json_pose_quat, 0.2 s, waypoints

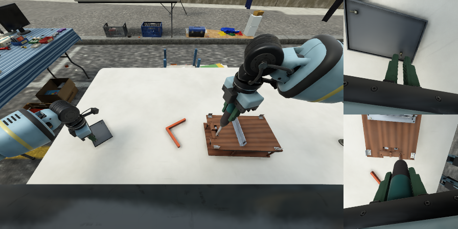R 435 -205 261, 0 -1 -100, -96 -27 0, 33. L 456 403 40, 0 0 -100, -76 -65 0, 11. Base. Camera 160 0 604, 62 0 -78, 0 -100 0
{"right": {"position": [0.435, -0.205, 0.261], "rotation": [0.004, 0.796, -0.606, 0.005], "gripper": 0.033}, "left": {"position": [0.456, 0.403, 0.040], "rotation": [0.000, -0.909, 0.418, 0.001], "gripper": 0.011}, "base": [0.000, 0.000, 0.000]}

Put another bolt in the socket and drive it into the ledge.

{"right": {"position": [0.435, -0.204, 0.257], "rotation": [0.003, 0.795, -0.606, 0.005], "gripper": 0.000}, "left": {"position": [0.455, 0.403, 0.040], "gripper": 0.012}}
